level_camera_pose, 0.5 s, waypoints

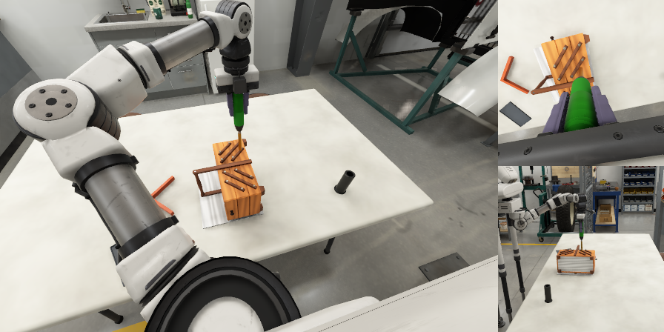R -33 327 507, 0 100 -1, 97 0 26, 33. Base. Head -16 49. Camera 668, 0 76 65, 100 0 0
R492582377500600499597500526033 B500500500 E500500

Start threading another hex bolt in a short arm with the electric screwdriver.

R492582380500600500597500526023
